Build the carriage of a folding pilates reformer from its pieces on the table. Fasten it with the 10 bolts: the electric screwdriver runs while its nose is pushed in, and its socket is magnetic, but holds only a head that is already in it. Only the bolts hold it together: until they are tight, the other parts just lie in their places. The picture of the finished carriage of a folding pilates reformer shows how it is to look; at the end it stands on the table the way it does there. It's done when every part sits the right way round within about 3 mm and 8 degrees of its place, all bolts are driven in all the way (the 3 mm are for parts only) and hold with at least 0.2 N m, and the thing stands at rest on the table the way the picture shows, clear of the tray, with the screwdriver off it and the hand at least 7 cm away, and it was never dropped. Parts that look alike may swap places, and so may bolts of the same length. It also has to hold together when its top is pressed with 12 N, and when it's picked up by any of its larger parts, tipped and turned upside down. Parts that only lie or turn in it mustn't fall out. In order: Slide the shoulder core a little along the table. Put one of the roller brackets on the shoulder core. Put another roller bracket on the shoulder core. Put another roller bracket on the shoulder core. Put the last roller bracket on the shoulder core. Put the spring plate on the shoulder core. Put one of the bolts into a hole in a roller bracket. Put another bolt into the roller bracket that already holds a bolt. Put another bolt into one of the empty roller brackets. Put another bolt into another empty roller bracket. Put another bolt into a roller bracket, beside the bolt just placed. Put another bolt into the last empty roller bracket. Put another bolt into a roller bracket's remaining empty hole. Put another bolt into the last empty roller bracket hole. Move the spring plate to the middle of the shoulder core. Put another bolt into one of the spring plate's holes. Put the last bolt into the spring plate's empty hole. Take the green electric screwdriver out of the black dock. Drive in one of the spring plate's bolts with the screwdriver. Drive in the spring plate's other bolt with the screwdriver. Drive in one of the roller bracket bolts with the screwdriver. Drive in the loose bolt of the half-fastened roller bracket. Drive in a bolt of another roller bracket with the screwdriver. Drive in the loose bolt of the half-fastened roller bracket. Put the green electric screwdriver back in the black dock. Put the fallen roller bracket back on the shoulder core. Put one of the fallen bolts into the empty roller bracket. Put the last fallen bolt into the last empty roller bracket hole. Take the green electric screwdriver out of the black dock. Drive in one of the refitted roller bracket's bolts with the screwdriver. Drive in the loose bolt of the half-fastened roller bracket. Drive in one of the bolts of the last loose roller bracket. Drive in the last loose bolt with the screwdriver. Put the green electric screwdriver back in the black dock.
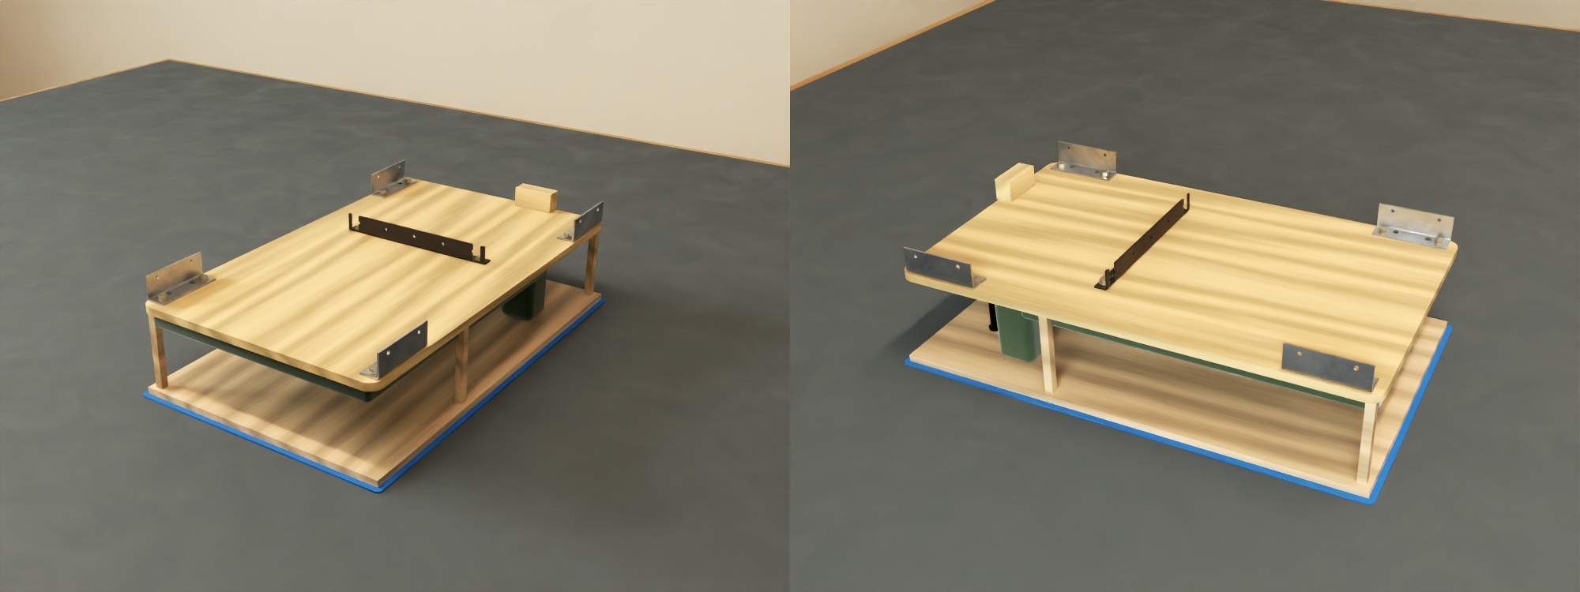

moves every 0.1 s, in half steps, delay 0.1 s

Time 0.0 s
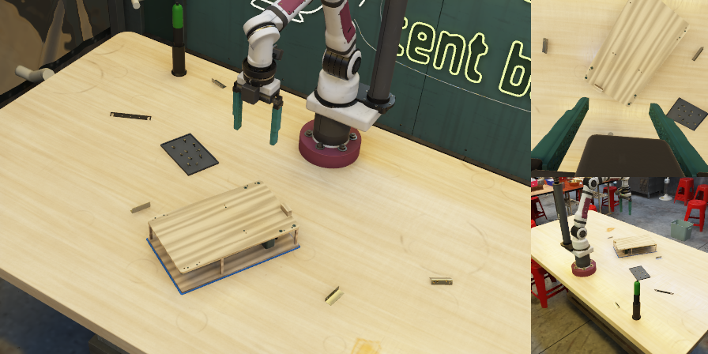C541 R507743570498600500416499555080

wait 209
R498500499500500500480
R484512492
R466528482499502502500
R447546469499506504500
R437556461496512505500
R432564459494516506500
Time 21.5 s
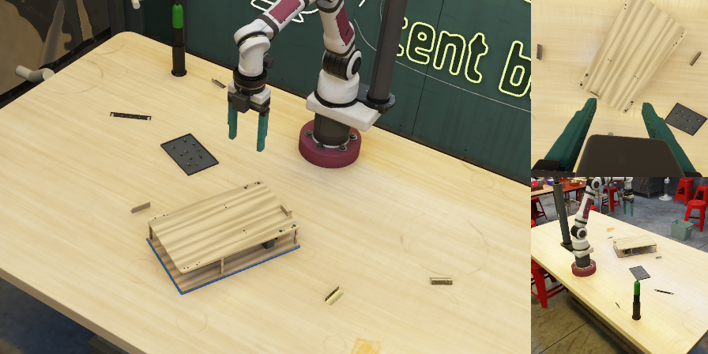C541 R500748567497600500417498556060

R429566460492520510500
R430568463492522512500
R430568463492522512500
R432570463490522511500
R433570462490522511500
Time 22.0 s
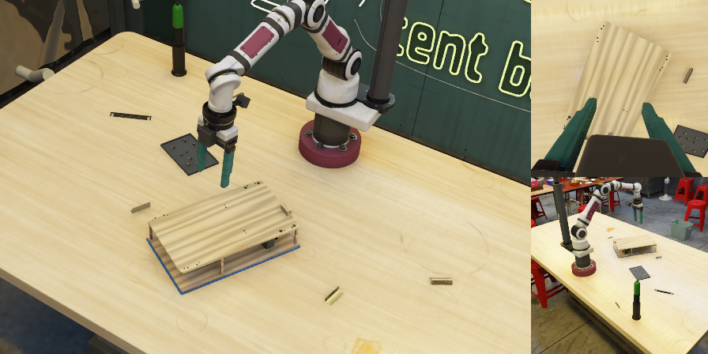C541 R483766557491599496428496570060

R433570462490520511500
R435572462490520509500
R435574462488520509500
R437574463488522511500
R438574465488518509500
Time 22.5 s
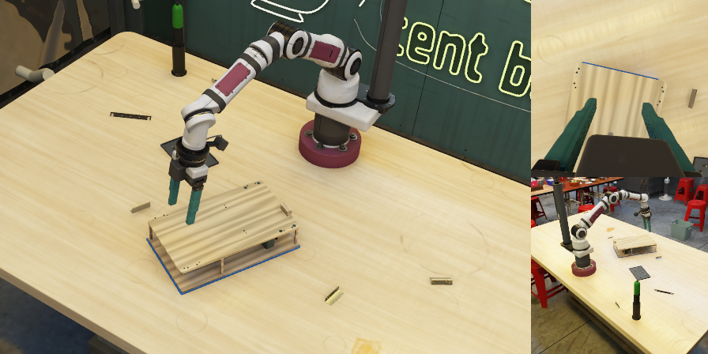C541 R467785548482598491443497582060

R440574466491514507500
R456568474494508506500
R476558485
R490540492
R497526497
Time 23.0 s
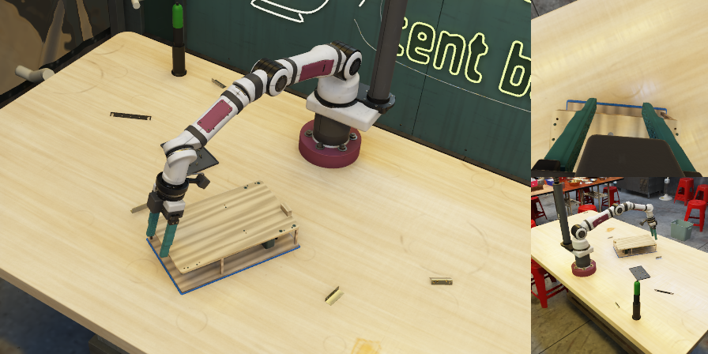C541 R455803541477597488452499588060

R501514498
hold
R500500500
hold
hold
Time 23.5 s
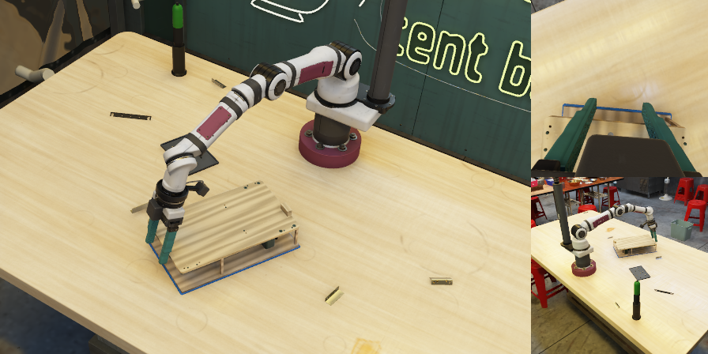C541 R455806541476596488452499588060

R502500501
R504500501
R506500502
R511500506
R516500508
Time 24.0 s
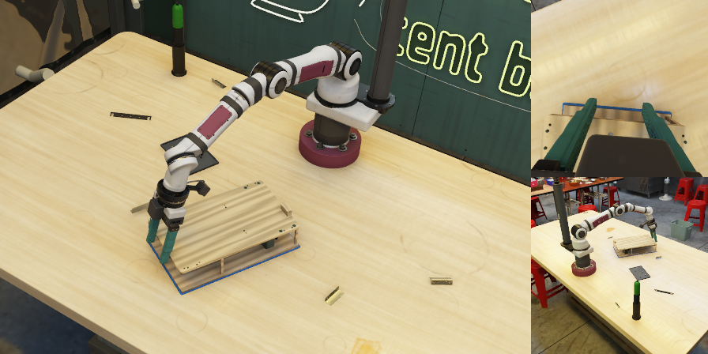C541 R455806541476596488452499588060

R519500511
R527502514
R536504519
R541504516502500494500
R541504516
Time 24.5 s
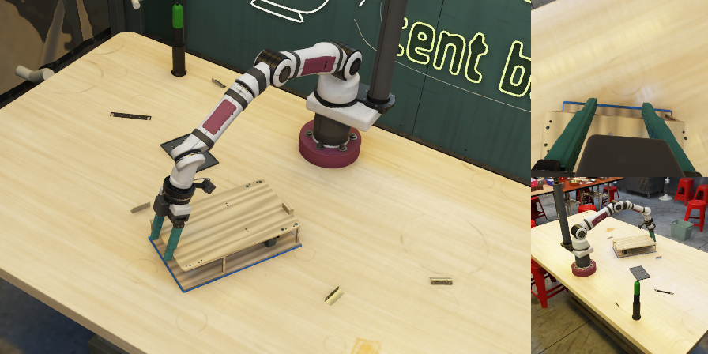C541 R458806543474595486452499588060

R541506516
R543506517
R542506519
R538506518
R533506514
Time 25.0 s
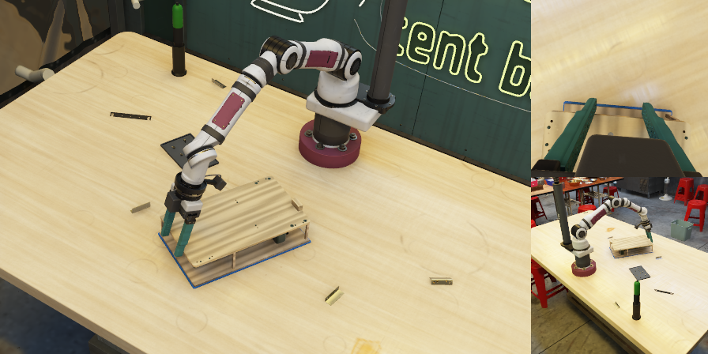C541 R463805546473595486452500588060

R530506511
R526506509
hold
hold
R514508503
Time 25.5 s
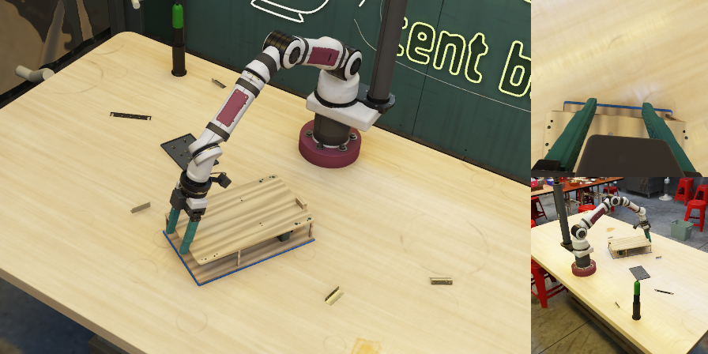C541 R466805547473595486452500588060

R507504498
R501496498
R497484497
R493474495
R495474496
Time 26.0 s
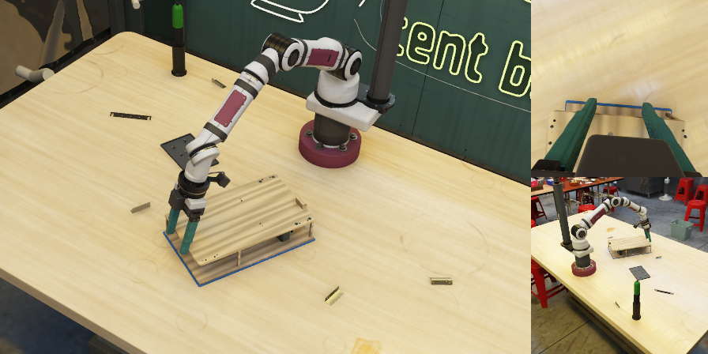C541 R466804547476596487452500588060

R498484499
hold
R500500500
hold
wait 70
R497492501
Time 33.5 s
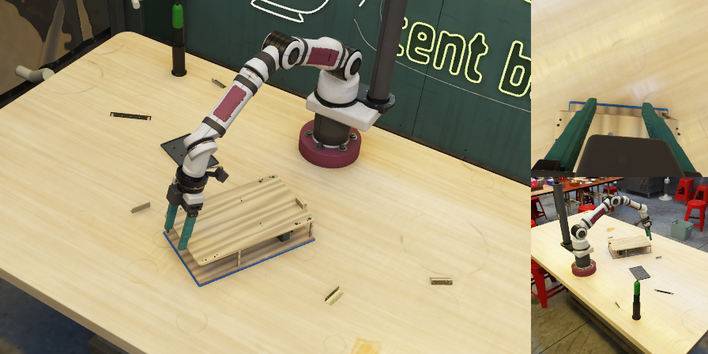C541 R465801546476596487452500588060

R495482502500500500460
R473478518501500498460
R448482539501502498460
R434488560499502496468
R432492574498502493500
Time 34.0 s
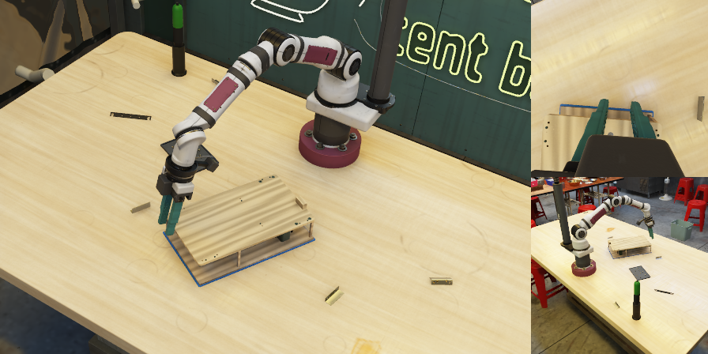C541 R458797552477597488453500588021

R435502583499496496500
R438514586504488501500
R446528587507484505500
R457542587507486505500
R475552584506494500500
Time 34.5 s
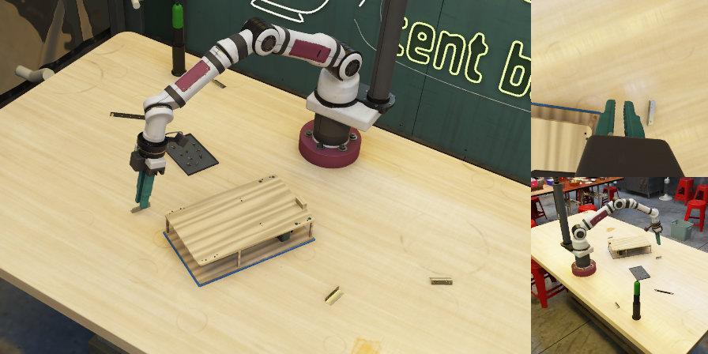C541 R442800574480597487446500584011

R492556576506502494500
R500550553505504493500
R503540529502504494500
R502528511
R503518503
